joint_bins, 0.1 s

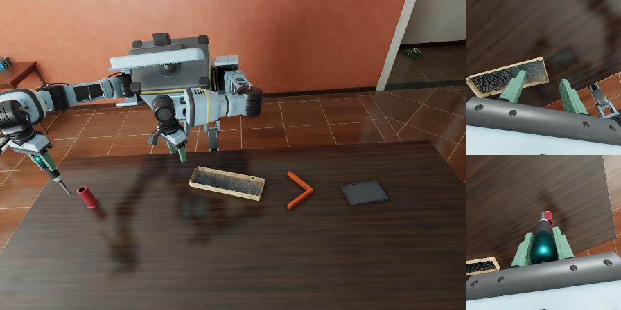R joints 147 36 -90 55 -83 111 36, 627 -355 292, 2 0 -100, -27 -96 0, 34. L joints 136 19 -82 91 -79 101 28, 511 52 202, 0 0 -100, -72 -70 0, 60. Torso joints 299. Base. Camera 1241 318 887, -72 -6 -69, 0 100 -8

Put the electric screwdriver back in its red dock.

128 129 128 131 128 128 130 46 128 128 128 128 128 128 128 139 128 128 128 128
